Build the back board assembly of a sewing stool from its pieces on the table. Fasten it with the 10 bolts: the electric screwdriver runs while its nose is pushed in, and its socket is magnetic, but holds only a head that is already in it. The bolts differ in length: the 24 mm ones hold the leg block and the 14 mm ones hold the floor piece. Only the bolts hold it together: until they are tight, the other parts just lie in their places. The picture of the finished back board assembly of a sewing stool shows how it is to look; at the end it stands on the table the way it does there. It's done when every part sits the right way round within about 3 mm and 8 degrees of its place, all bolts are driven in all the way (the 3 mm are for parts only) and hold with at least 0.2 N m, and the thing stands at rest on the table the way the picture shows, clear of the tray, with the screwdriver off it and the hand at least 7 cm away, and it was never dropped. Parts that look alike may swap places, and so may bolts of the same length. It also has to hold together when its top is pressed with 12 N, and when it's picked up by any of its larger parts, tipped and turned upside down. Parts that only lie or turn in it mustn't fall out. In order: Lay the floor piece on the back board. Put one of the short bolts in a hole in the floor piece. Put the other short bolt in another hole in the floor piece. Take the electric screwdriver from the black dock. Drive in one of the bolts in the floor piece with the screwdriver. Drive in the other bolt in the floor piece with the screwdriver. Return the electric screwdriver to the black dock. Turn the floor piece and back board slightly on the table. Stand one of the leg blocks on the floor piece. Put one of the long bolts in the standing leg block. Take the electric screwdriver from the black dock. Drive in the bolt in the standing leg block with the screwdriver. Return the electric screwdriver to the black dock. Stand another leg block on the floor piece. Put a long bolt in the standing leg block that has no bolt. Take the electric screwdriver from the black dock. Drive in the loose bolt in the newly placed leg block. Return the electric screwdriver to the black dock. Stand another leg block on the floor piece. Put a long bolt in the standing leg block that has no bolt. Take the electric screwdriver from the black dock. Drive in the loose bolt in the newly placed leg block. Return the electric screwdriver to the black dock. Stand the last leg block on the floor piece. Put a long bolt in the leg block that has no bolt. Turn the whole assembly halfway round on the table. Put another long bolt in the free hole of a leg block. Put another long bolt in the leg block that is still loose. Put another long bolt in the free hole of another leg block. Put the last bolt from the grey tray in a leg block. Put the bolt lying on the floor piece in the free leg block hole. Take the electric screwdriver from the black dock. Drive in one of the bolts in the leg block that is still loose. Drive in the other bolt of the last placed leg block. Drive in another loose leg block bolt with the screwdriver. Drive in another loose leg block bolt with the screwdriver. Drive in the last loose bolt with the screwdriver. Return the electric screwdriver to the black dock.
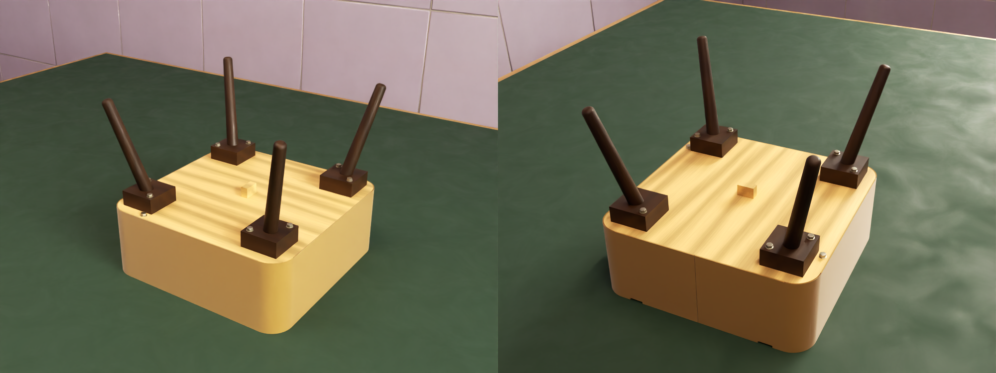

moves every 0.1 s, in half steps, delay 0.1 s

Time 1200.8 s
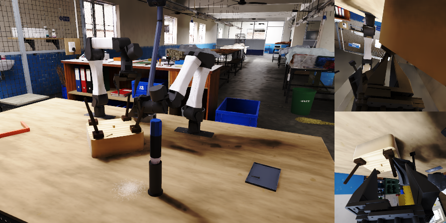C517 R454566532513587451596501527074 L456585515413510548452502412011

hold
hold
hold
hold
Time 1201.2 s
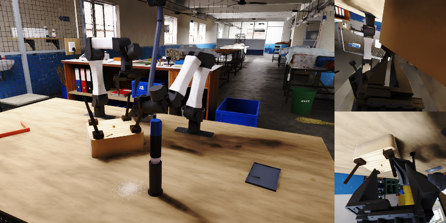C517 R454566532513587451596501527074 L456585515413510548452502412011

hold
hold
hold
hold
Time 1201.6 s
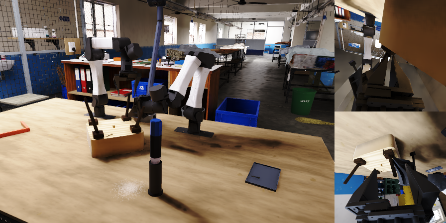C517 R454566532513587451596501527074 L456585515413510548452502412011

hold
hold
hold
hold
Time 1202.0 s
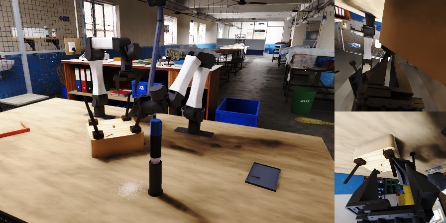C517 R454566532513587451596501527074 L456585515413510548452502412011

hold
hold
hold
hold
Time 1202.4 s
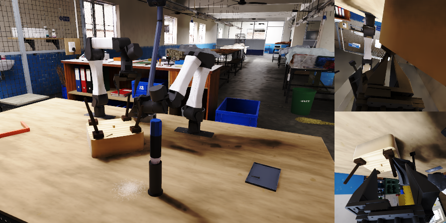C517 R454566532513587451596501527074 L456585515413510548452502412011

hold
hold
hold
hold
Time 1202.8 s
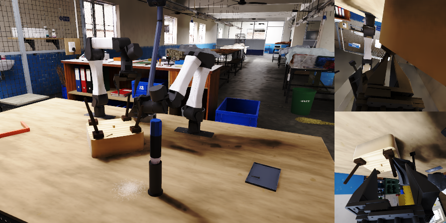C517 R454566532513587451596501527074 L456585515413510548452502412011

hold
hold
hold
hold
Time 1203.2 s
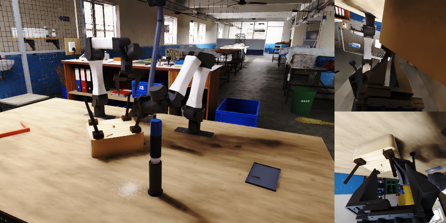C517 R454566532513587451596501527074 L456585515413510548452502412011

hold
hold
hold
hold
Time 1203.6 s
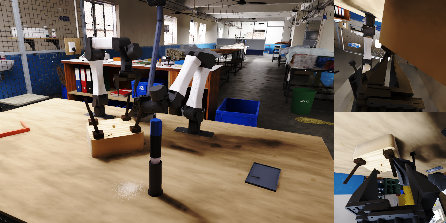C517 R454566532513587451596501527074 L456585515413510548452502412011

hold
hold
hold
hold
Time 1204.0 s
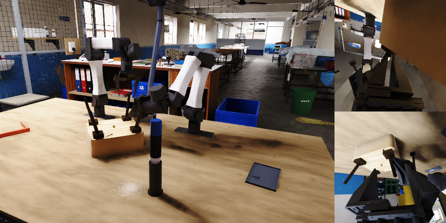C517 R454566532513587451596501527074 L456585515413510548452502412011

hold
L503498501500502500500
L504494494498500501500
L508486493
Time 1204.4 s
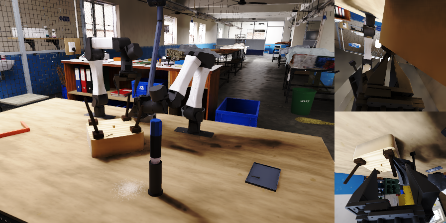C517 R454566532513587451596501527074 L456585515413511548452502412011

L511476490
L514464485499498503500
L514452478501496502505
L513442470503490497500
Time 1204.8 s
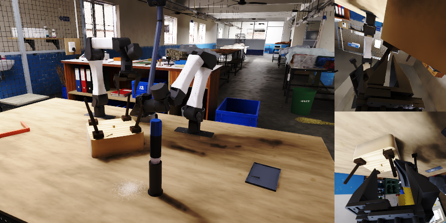C517 R454566532513587451596501527074 L459581513412511547454504412015

L511434460507482491500
L513430453510474486500
L514430450514470485500
L520430455516468484500
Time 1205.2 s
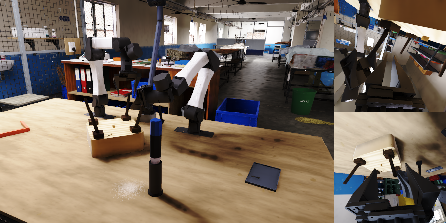C517 R454566532513587451596501527074 L461572507408515537465512407016

L526426461517464483500
L535422468517462483500
L542424475517464483500
L544432476519462483500
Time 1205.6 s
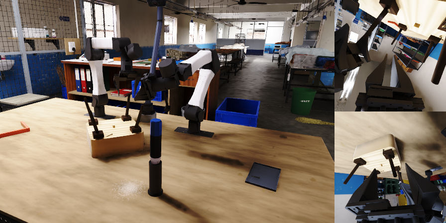C517 R454566532513587451596501527074 L466560500405523519487526404016

L543442472519462483500
L534460469516468486500
L525476462513474489500
L516488460511478490500
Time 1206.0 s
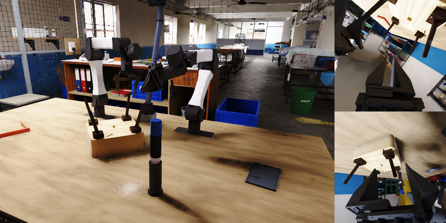C517 R454566532513587451596501527074 L473551495405532502510536407016

L514494457511478490500
L519496445513474489500
L525498427517466488500
L534500416520462484500
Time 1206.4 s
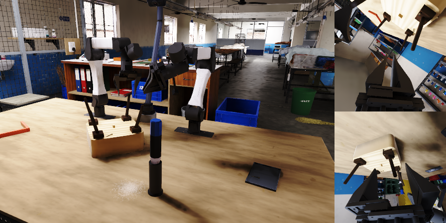C517 R454566532513587451596501527074 L477551485409539489529543414016

L540504414520462484500
L545504416520462484500
L548506419521462486500
L553508422523460486500
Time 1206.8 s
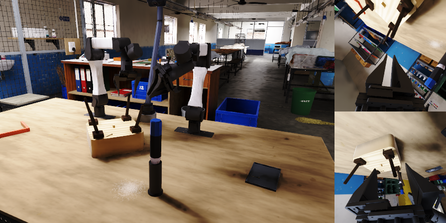C517 R454566532513587451596501527074 L483552471416549476549548427016

L557510422523460486500
L561512427521462486500
L563514431521464486500
L566516434521464488500
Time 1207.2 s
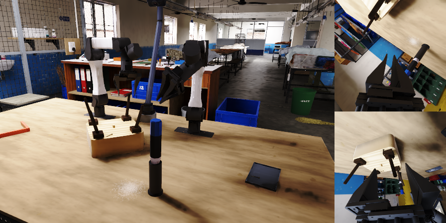C517 R454566532513587451596501527074 L494555458428560464568551448016

L572516432523462488500
L579516436523462488500
L582516443523462488500
L586520450524462489500
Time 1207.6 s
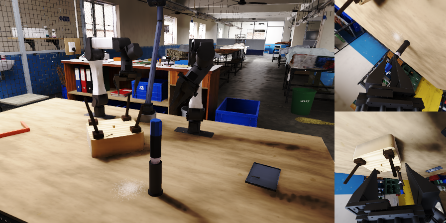C517 R454566532513587451596501527074 L506558446442570459581551472016

L588524454524462489500
L592528459524462489500
L598530465526462489500
L601530473526462491500
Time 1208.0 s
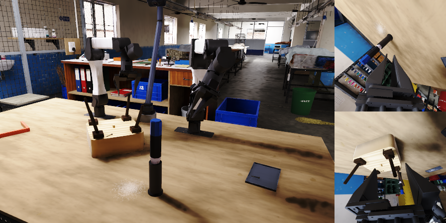C517 R454566532513587451596501527074 L525563437459581458588546503016

L602528477526462491500
L602530483525462493500
L604532489525462493500
L605536492527462493500
